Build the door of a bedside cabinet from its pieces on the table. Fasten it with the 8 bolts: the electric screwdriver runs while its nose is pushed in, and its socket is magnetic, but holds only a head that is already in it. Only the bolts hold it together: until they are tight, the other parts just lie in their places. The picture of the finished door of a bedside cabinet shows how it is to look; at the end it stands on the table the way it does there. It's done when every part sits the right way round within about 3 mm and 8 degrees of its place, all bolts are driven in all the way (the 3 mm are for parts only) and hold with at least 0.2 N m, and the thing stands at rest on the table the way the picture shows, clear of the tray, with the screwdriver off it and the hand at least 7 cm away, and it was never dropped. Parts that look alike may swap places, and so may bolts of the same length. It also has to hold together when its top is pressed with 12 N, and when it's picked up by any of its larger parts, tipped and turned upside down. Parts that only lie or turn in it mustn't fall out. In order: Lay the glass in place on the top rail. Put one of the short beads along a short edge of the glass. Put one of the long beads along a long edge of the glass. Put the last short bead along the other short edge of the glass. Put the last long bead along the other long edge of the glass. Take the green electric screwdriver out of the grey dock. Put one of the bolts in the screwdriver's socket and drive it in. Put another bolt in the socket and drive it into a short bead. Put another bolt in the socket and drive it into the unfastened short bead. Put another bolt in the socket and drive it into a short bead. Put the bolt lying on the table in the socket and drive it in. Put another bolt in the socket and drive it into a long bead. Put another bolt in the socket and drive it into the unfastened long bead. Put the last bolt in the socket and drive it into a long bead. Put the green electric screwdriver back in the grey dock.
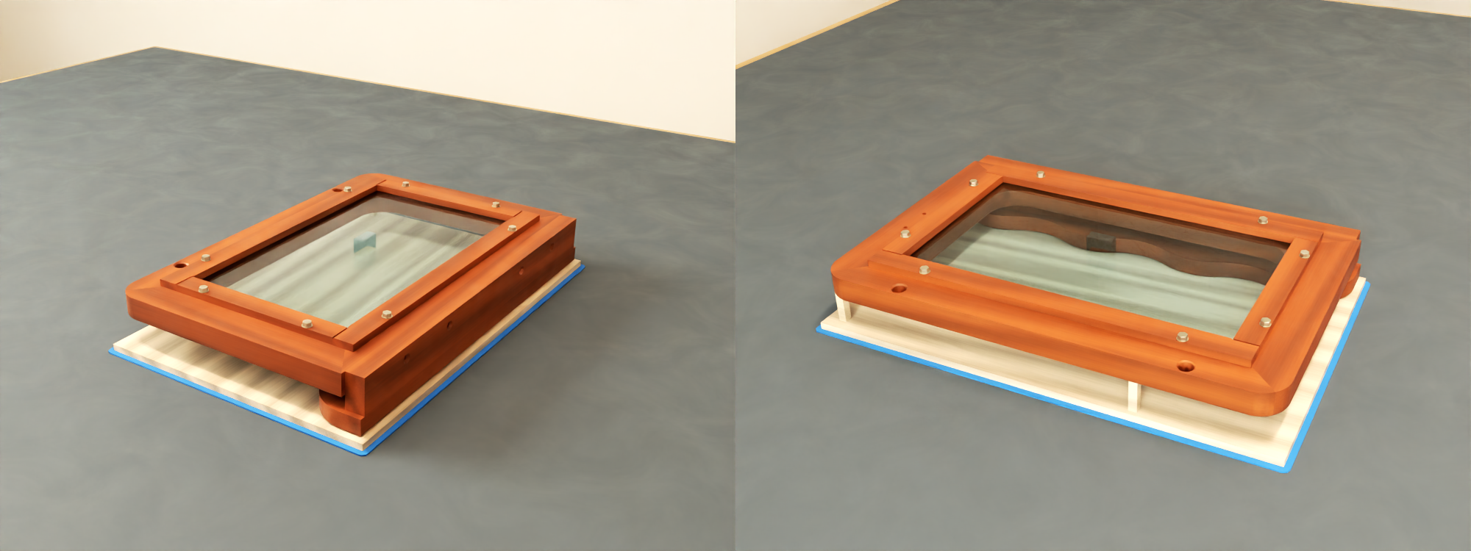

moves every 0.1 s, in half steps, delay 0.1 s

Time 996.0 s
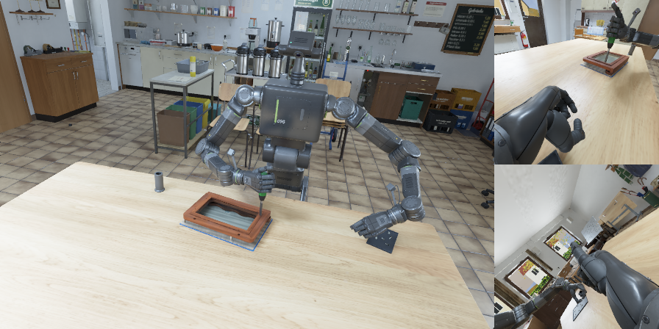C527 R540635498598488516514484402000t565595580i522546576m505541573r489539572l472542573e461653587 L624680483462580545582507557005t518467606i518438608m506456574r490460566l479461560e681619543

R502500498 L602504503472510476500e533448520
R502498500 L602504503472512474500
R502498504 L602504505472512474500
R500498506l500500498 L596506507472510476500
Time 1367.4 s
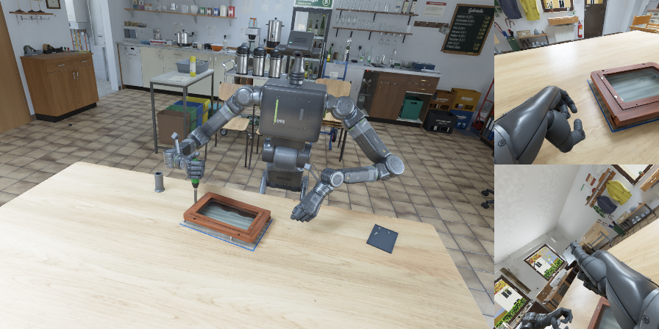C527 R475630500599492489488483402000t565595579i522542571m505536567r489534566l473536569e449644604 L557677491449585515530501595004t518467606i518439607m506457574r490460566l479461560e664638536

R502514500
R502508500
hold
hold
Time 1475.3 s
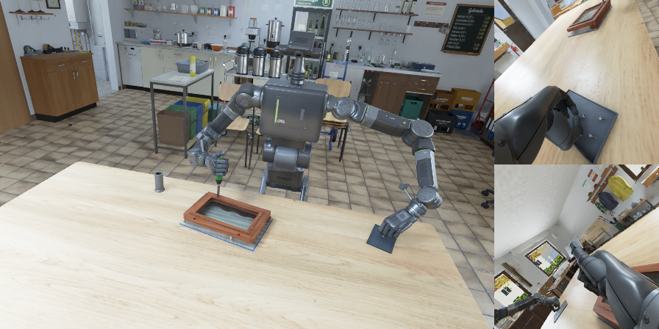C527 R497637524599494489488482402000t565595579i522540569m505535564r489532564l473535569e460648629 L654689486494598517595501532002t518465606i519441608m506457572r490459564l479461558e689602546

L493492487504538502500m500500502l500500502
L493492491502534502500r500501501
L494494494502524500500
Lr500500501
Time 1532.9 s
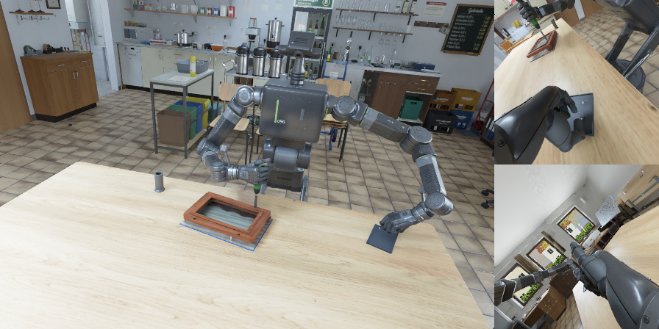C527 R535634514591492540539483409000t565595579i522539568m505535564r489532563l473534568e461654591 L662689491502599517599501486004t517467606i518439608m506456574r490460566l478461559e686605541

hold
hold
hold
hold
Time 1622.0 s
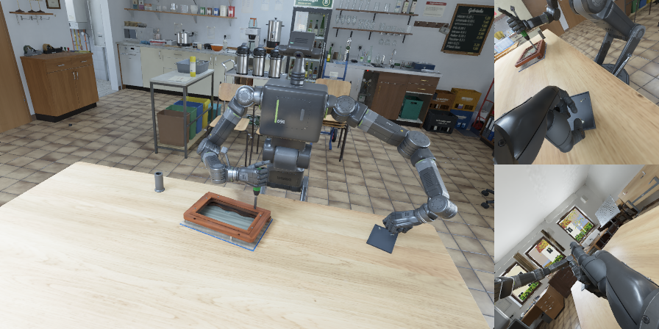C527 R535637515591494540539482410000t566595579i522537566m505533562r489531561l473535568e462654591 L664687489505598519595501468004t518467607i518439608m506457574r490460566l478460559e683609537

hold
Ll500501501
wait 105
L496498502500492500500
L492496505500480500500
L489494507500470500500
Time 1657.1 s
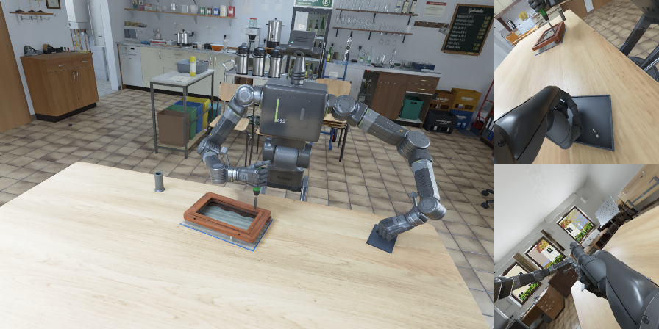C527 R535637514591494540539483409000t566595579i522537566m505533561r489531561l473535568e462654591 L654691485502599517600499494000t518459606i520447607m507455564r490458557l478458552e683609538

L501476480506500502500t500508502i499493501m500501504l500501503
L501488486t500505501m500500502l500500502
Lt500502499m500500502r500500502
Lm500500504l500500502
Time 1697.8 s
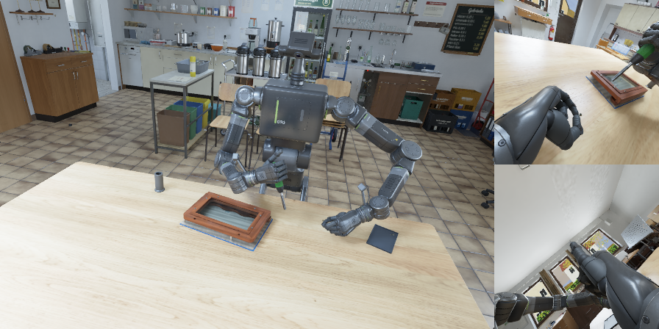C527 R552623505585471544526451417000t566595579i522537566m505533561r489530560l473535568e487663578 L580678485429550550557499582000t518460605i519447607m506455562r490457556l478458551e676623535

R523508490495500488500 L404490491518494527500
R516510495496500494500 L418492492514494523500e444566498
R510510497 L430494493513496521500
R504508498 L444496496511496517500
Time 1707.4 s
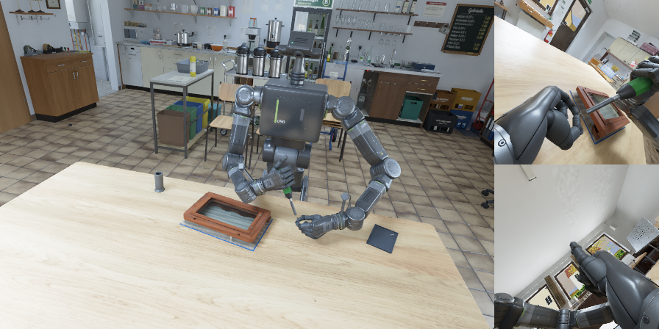C527 R555626503583468545524448418000t566595579i522537566m505533561r489530560l473535568e494663576 L560676483419527552554499584000t518460605i519447607m506455562r490457556l478458551e660640534

L494492506496488500500
L493488508494482502500
L495488508494482502500
L495490508494488502500
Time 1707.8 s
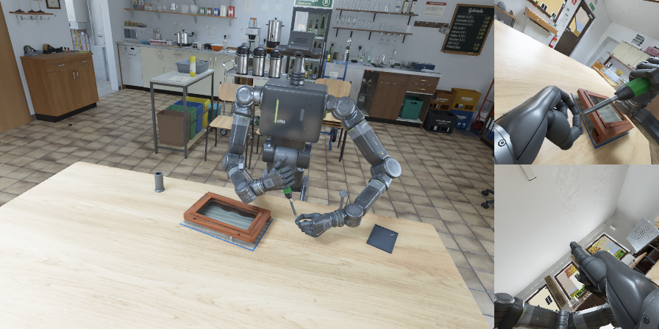C527 R555626503583468545524448418000t566595579i522537566m505533561r489530560l473535568e494663576 L559674484414528544546502589000t518460605i519447607m506455562r490457556l478458551e663640538

L496492504
L496494504500498500500
L496494502
L496494504500498500500
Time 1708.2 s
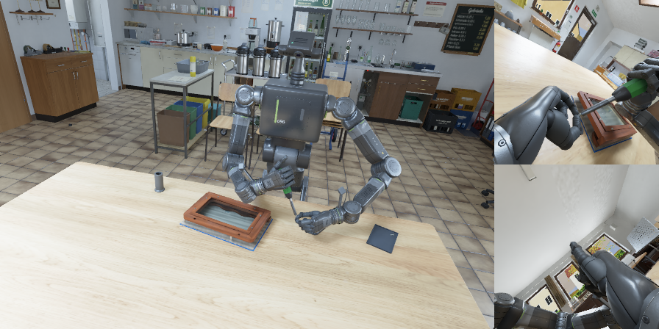C527 R555626503583468545524448418000t566595579i522537566m505533561r489530560l473535568e494663576 L558673484413528541543503590000t518460605i519447607m506455562r490457556l478458551e663640539

L498496504498494502500
L498496504496492502500e498516524
L498498504496490502500
L496498502496490502500
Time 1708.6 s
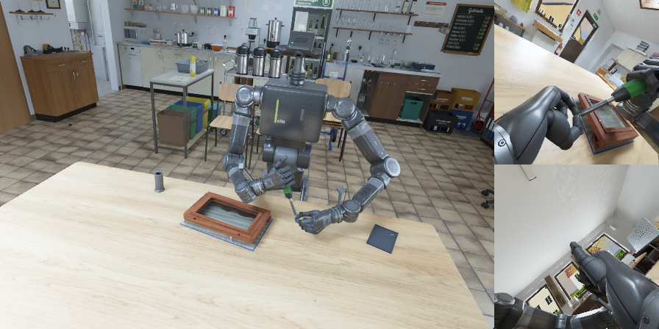C527 R556626503583468545524448418000t566595579i522537566m505533561r489530560l473535568e494663576 L558673484411528536539505592000t518460605i519447607m506455562r490457556l478458551e663642542

L496498500496490504500
R498498502498498498500 L498496498496492504500
L500496500496492504500
L502496500496490502500
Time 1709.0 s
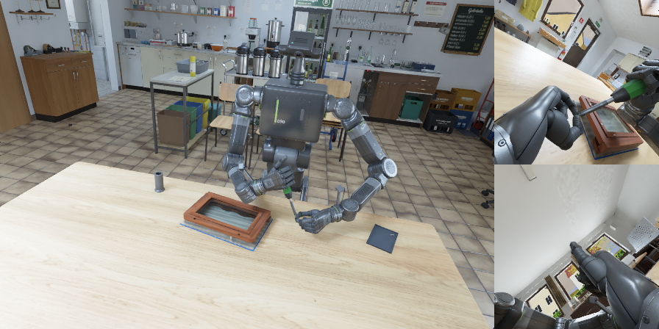C527 R555626503583467545524448418000t566595579i522537566m505533561r489530560l473535568e494663576 L558673484409527530534508594000t518460605i519447607m506455562r490457556l478458551e663645545

R498496502500500500500 L500498504496490502500
L500498504494490502500
R498498502 L498498506496492502500
L496498504496494502500
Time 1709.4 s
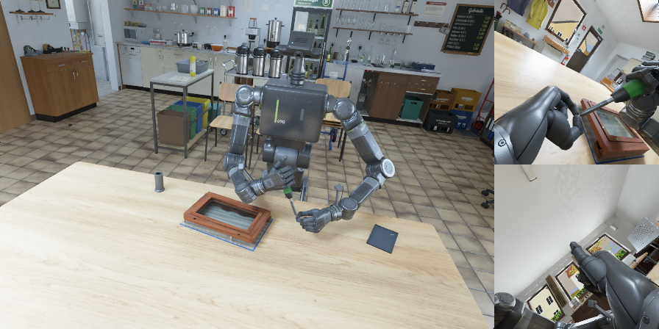C527 R555626503583467545524448418000t566595579i522537566m505533561r489530560l473535568e494663576 L558672484407527523527512595000t518460605i519447607m506455562r490457556l478458551e663647550

L496496502498496502500
L496496500
L496496500
L496498500
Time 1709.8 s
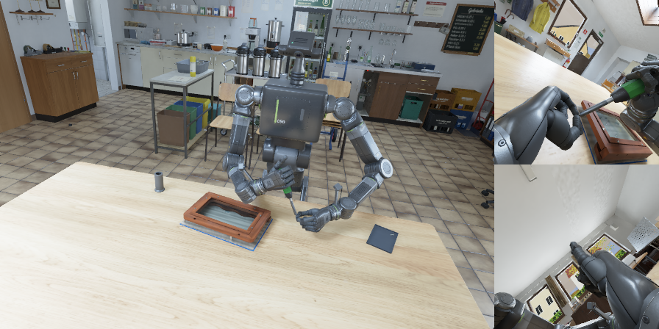C527 R555626503583467545524448418000t566595579i522537566m505533561r489530560l473535568e494663576 L558672484406526522525513596000t518460605i519447607m506455562r490457556l478458551e662648551

L498500500t502494497
L500504500
L502506500
L502506500
hold
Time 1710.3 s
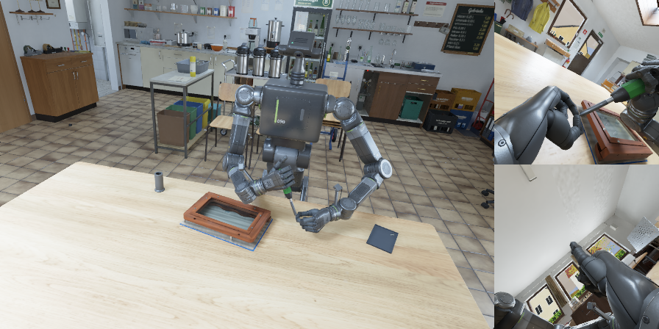C527 R555627503583467545524448418000t566595579i522537566m505533561r489530560l473535568e494663576 L558673484406526522526513596000t519460606i519447607m506455562r490457556l478458551e661648551

hold
hold
hold
Lt500495497
hold
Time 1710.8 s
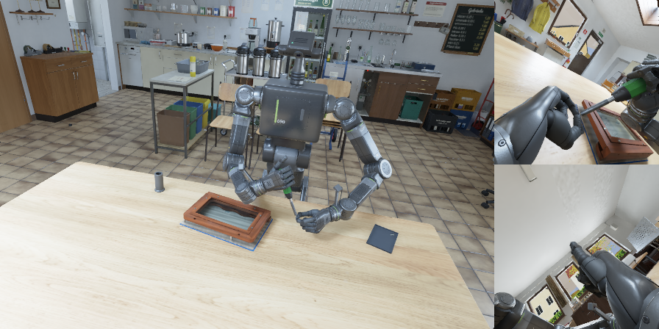C527 R555627503583467545524448418000t566595579i522537566m505533561r489530560l472535568e494663576 L558673484406526522526513596000t519460606i519447607m506455562r490457556l478458551e661648551

hold
hold
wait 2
Lt499494497
hold
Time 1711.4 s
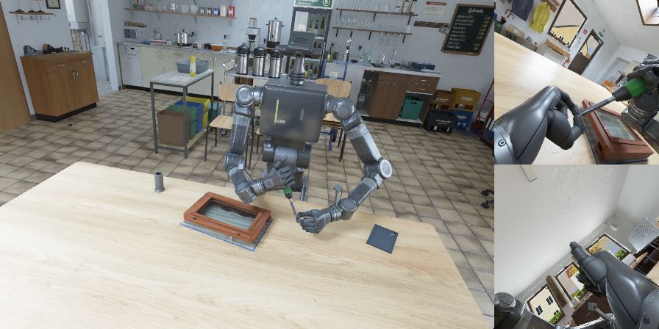C527 R555626503583467545524448418000t566595579i522537566m505533561r489530560l473535568e494663576 L558673484406526522526513596000t519460606i519447607m506455562r490457556l478458551e661648551

hold
hold
hold
hold
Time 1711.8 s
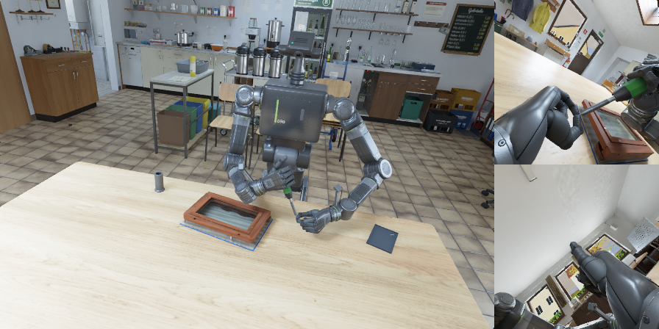C527 R555626503583467545524448418000t566595579i522537566m505533561r489530560l473535568e494663576 L558673483406526522526513596000t518460606i519447607m506455562r490457556l478458551e661648551

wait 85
Lt500496498i501503498
Lt500499499i500501499
Lt500501500i500499500
Lt500502500i500498500
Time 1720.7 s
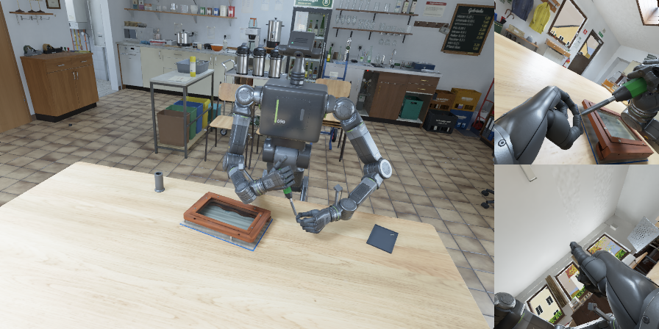C527 R555626503583467545524448418000t566595579i522537566m505533561r489530560l473535568e494663576 L558673483406526522525513596000t518460606i519447607m506455562r490457556l478458551e661648551

Lt500503500i500497500
Lt500503500i499497500
Lt500505500i499494500m500501502r500501502l500501501
Lm500501507l500502504
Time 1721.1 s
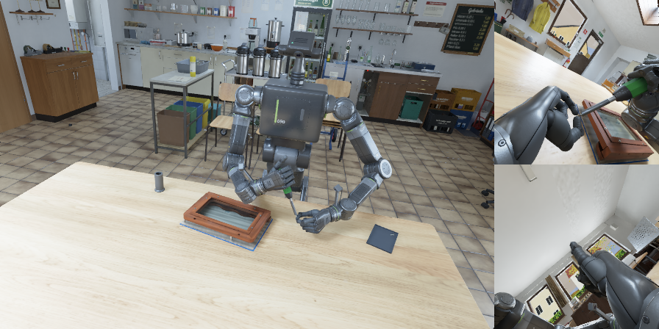C527 R555626503583467545524448418000t566595579i522537566m505533561r489530560l473535568e494663576 L558674483406526522526513596000t518463606i518443607m506455563r490457556l478458551e661648551

Lm500501508r500502506l500501503
Lt500502501m500501507r500501504l501501505
Lm500500502
Lm500500502r500500502l500500503
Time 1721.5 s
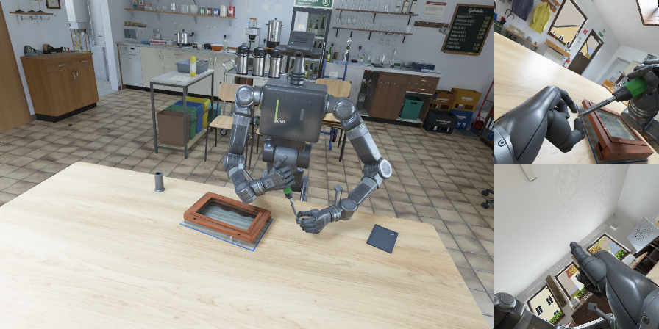C527 R555626503583467545524448418000t566595579i522537566m505533561r489530560l473535568e494663576 L558673483406526522526513596004t518467606i518439607m506457571r490459562l479460556e661648551

R498494502 L502496500m500500502r500500502l500500502
R490484505 L512490499500498500500r500500502l500500502
R478474506500502504500 L522478498500492500500m500500502r500500502
R450476501501508508500 L522464500500480500500m500500502r500500502
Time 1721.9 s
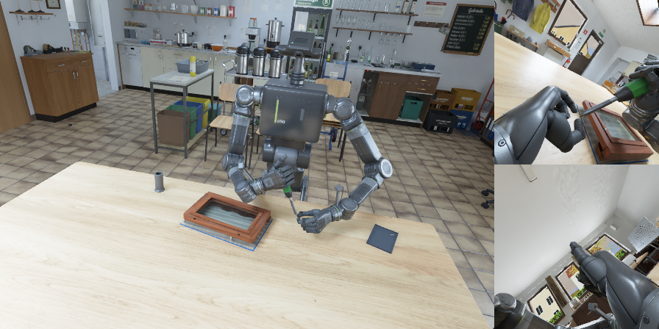C527 R553624504584468545524449418000t566595579i522537566m505533561r489530560l473535568e493663576 L561671483405526518522513597005t518467607i518439607m506457573r490459564l478460559e663647552

R424484493503514514500e437492518 L512450503500470500500
R397494485505520518500 L502442506500466500500r500501501l501501501
R385496482507524521500 L498440506500464500500
R381498480509524519500e416478530 L498442506500464500500
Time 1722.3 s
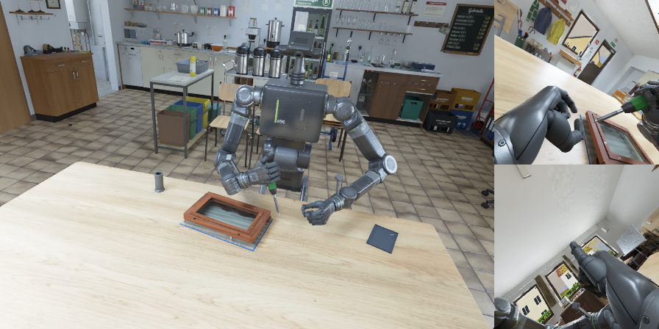C527 R537623501591476533519454413000t566595579i522537566m505533561r489530560l473535568e479661581 L562662483403526500503513599004t518467607i518439607m506457574r490460566l479461560e669643556

R385500480513524519500 L498444506500466500500
R383500478515524517500i501501496 L498454504500474500500
R383498478515524517500 L498466504500480500500
R385498476517524515500
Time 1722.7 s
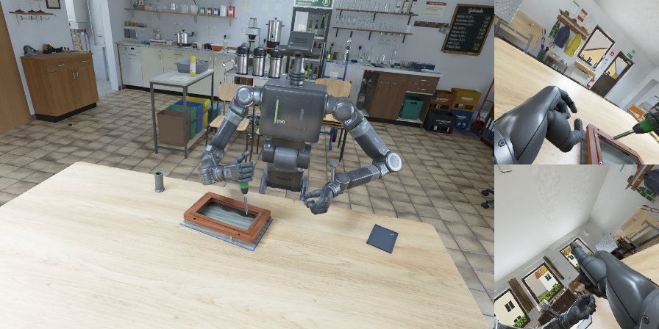C527 R515624496597484516510464407000t566595579i522537565m505533561r489530560l473535568e465655586 L562653483405526482485513598004t518467607i518439607m506457574r490460566l479461560e671641554

R387498476517524513500e436460526 L500492502
R389498476519524511500 L500498500
R393500479519522509500
R407508484518520507500
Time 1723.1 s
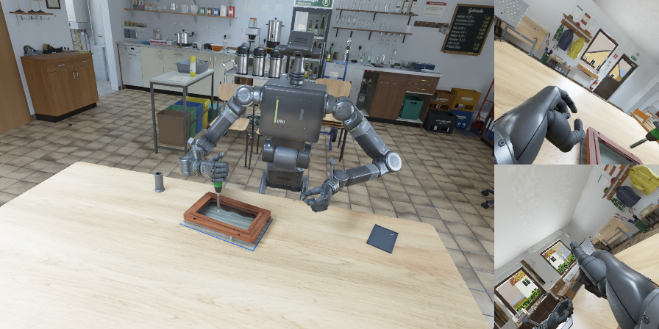C527 R493624491600490499497477403000t566595579i522537565m505533561r489530560l473535568e453648591 L562652483406526480483513598004t518467607i518439607m506457574r490460566l479461560e671640554

R425516487514516505500
R449522490510512503500
R470524494
R488522497
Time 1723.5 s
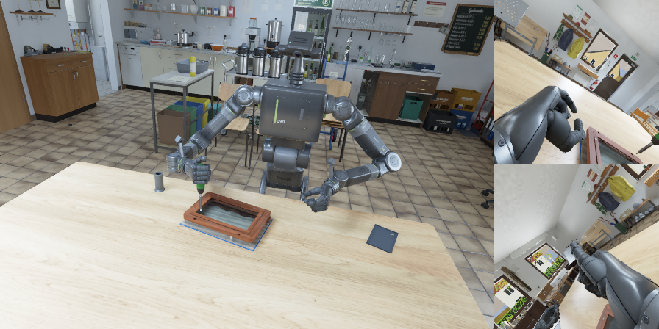C527 R481629488599492490489484402000t566595579i522537565m505533561r489530560l473535568e451646593 L562652483406526480483513598004t518467607i518439607m506457574r490460566l479461560e671641554

R498518498502500502500
R502512498
R502508500
hold
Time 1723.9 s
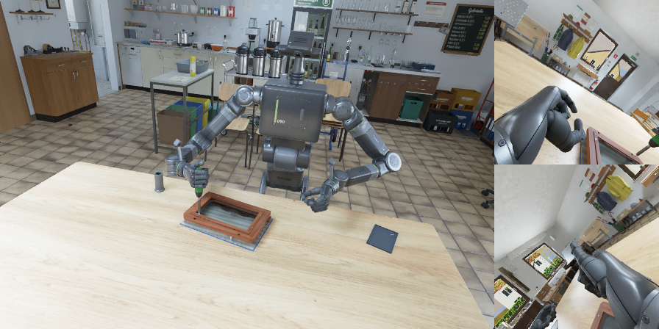C527 R481632488599493490489484402000t566595579i522537565m505533561r489530560l473535568e451647592 L562652483406526480483513598004t518467607i518439607m506457574r490460566l479461560e671641554

hold
hold
hold
hold
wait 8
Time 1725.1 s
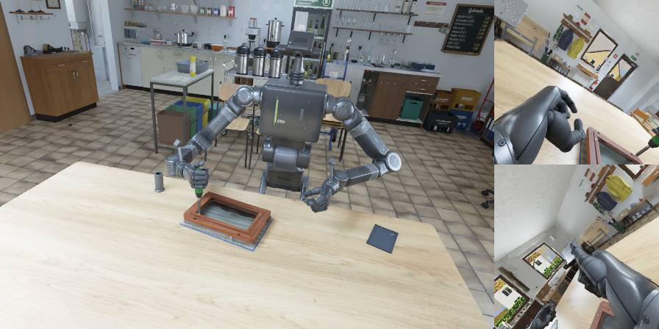C527 R481632488599493490489484402000t566595579i522537565m505533561r489530560l473535568e451647592 L562652483406526480483513598004t518467607i518439607m506457574r490460566l479461560e671641554

hold
hold
hold
hold
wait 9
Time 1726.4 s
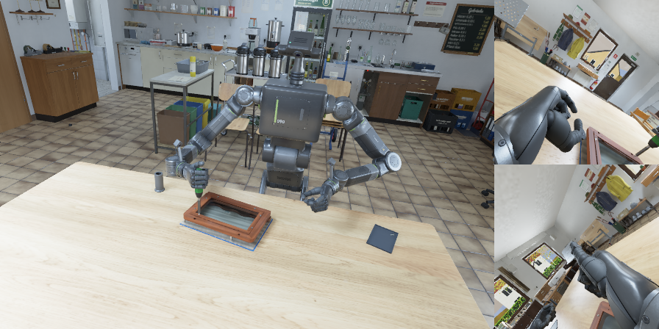C527 R481632488599493490489484402000t566595579i522537565m505533561r489530560l473535568e451647592 L562652483406526480483513598004t518467607i518439607m506457574r490460566l479461560e671641554

hold
hold
hold
hold
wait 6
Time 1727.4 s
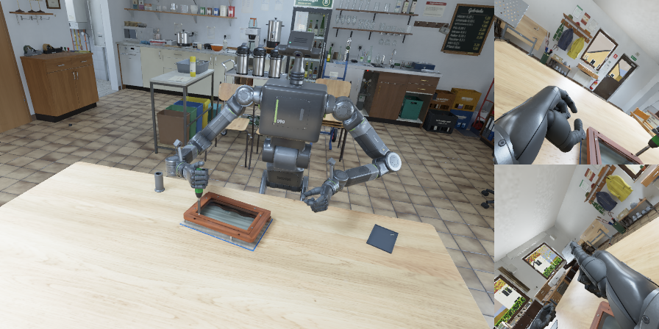C527 R481632488599493490489484402000t566595579i522537565m505533561r489530560l473535568e451647592 L562652483406526480483513598004t518467607i518439607m506457574r490460566l479461560e671641554

hold
hold
hold
hold
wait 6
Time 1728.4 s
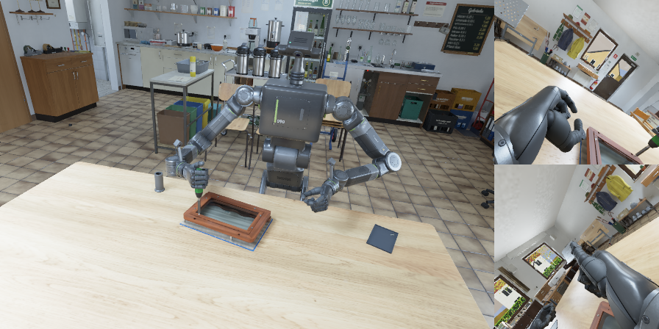C527 R481632488599493490489484402000t566595579i522537565m505533561r489530560l473535568e451647592 L562652483406526480483513598004t518467607i518439607m506457574r490460566l479461560e671641554

hold
hold
hold
hold
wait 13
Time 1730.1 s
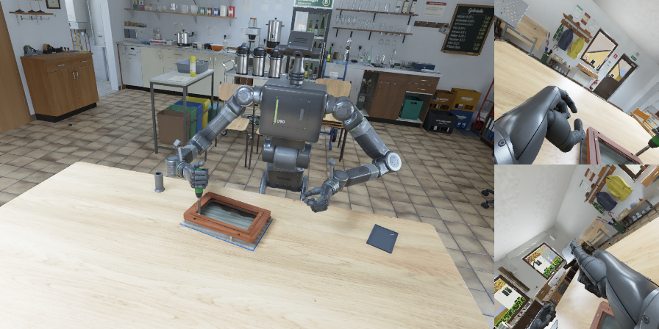C527 R481632488599493490489484402000t566595579i522537565m505533561r489530560l473535568e451647592 L562652483406526480483513598004t518467607i518439607m506457574r490460566l479461560e671641554

hold
hold
hold
hold
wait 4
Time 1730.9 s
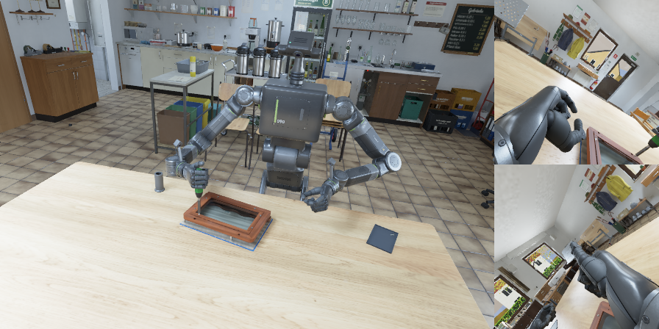C527 R481632488599493490489484402000t566595579i522537565m505533561r489530560l473535568e451647592 L562652483406526480483513598004t518467607i518439607m506457574r490460566l479461560e671641554

hold
hold
hold
hold
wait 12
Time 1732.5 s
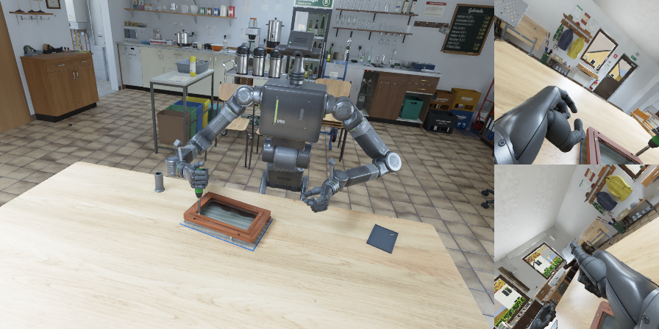C527 R481632488599493490489484402000t566595579i522537565m505533561r489530560l473535568e451647592 L562652483406526480483513598004t518467607i518439607m506457574r490460566l479461560e671641554

hold
hold
hold
hold
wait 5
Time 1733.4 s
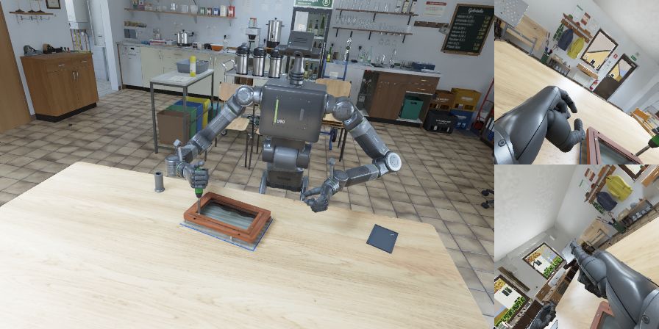C527 R481632488599493490489484402000t566595579i522537565m505533561r489530560l473535568e451647592 L562652483406526480483513598004t518467607i518439607m506457574r490460566l479461560e671641554

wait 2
R500498498 L508500501500502498500
R500500496 L524504500501506492500
R500504496 L548510499503512486500
R500504498 L570514499503518480500
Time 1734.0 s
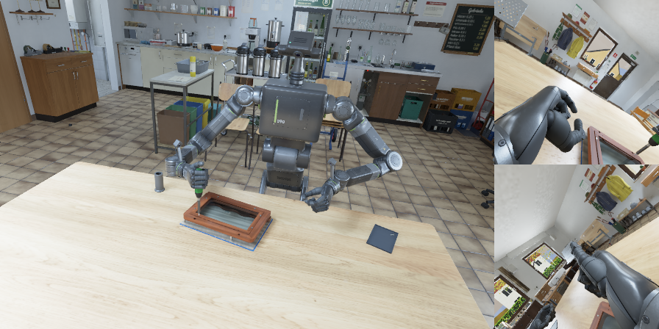C527 R481632488599493490489484402000t566595579i522537565m505533561r489530560l473535568e452647592 L564653483406529483486513598004t518467607i518439607m506457574r490460566l479461560e676635553

R500504498 L586518500504522474500
R500502500 L594522500504524470500e561388490
R500504500500500500500 L598524501502524468500
R500506502 L600526501500526468500
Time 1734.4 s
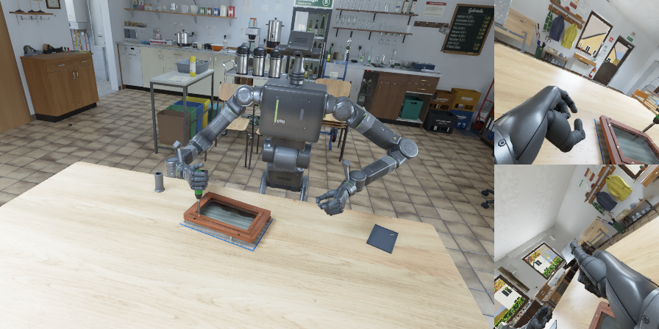C527 R481633488599493490489484402000t566595579i522537565m505533561r489530560l473535568e452647592 L581658484411545497502511599004t518467607i518439607m506457574r490460566l479461560e687616552

R500508500500500498500 L598524501500526468500
R500510500 L598524501498526468500
R500510500 L596524501496526468500
R502508502 L596524503496528470500
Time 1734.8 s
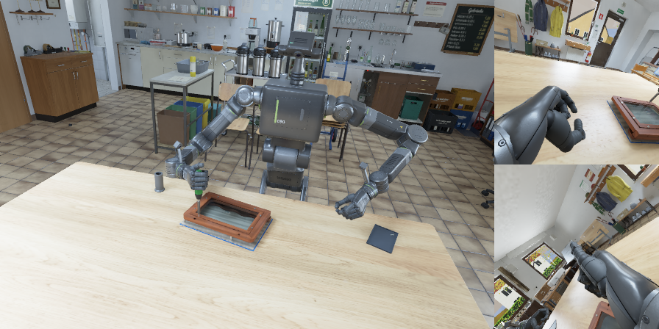C527 R481634488599493490489484402000t566595579i522537565m505533561r489530560l473535568e452647592 L603664485425565511523510597004t518467607i518439607m506457574r490460566l479461560e692605556

R502508504 L594524504494528470500e509466511
R498506502 L596524505494526470500
R496498500 L596524507492526469500e507474511
R496498496500500498500 L596524507490526469500
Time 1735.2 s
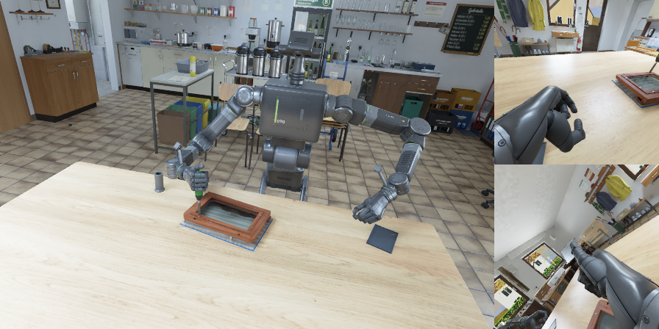C527 R481635488599493490489484402000t566595579i522537565m505533561r489530560l472535568e453647592 L620669486440578519539508592004t518467607i518439607m506457574r490460566l479461560e693599558

L596524507490526469500
R500498496 L596524503488526471500
R504498496 L596524503488526471500e501502508
R506498498 L596524503486526471500
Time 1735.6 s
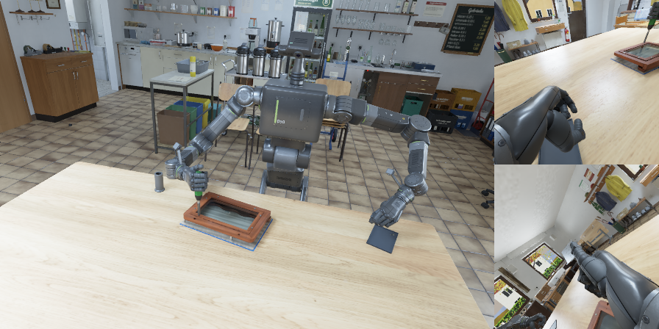C527 R481634488599492490489485402000t566595579i522537565m505533561r489530560l472535568e453648592 L639675487460589521556505583004t518467607i518439607m506457574r490460566l479461560e694599561

R504498502e500498504 L596526505484526471500
Rr499503495 L592528504484524475500
R500500504 L584530504486522477500t500499499
R498500500 L568534505487518481500t500496498i501503499m500500498r500499499l500499498e498508498
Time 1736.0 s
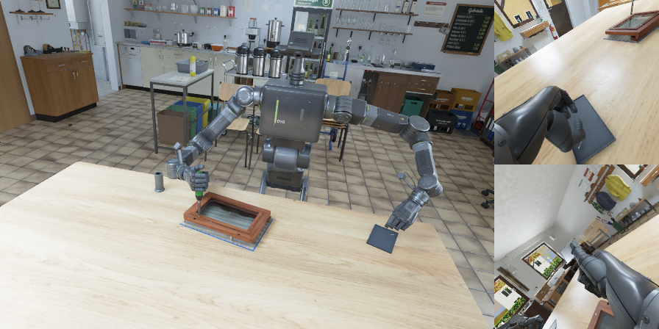C527 R481635488599492490489485402000t566595579i522537565m505533561r489530560l472535568e452647592 L659680487479596517569502572004t518467607i518439607m506457574r490460566l479461560e694601563

R496500498 L550534503491514485500t500495498i501504499m500500497r500500497l500500497
L526530502495508492500t500495498i501505498m500500497r500500497l501500497
L510524501t500496498i500504498m500500497r500500497l501500497
Lt499503502i499498502m500500502r500500502l500500502
